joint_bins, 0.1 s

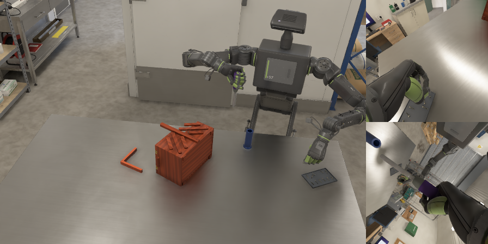R joints 83 65 -58 108 -41 55 50, 470 -141 1170, 74 64 -23, -67 72 -17, 0, tips 36 63 103, 20 35 71, 5 34 70, -9 31 65, -21 38 54. L joints 52 54 -54 101 60 -58 41, 543 221 862, -2 -29 -96, -100 9 0, 0, tips 16 -42 105, 20 -51 107, 6 -45 62, -10 -43 56, -22 -42 51. Torso joints 368. Base. Camera 1996 96 2090, -76 -27 -60, -34 94 1

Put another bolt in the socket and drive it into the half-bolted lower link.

128 128 128 128 128 128 128 0 128 128 128 128 128 128 128 128 128 128 128 128 128 128 128 128 129 128 127 132 129 123 0 128 129 129 128 128 128 128 128 128 128 128 128 128 128 128 128 128 128 128
